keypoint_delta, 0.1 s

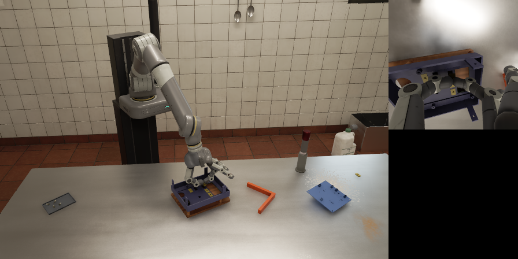R 29 834 1083, 20 98 -2, 93 -19 31, 0, tips 0 -13 158, 30 115 164, 0 9 160, -30 115 165. Base. Camera 883, -1 47 88, 100 2 0

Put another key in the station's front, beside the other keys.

R500501500500499500500499500t500501500i500500500m500498498r500500500 B500500500
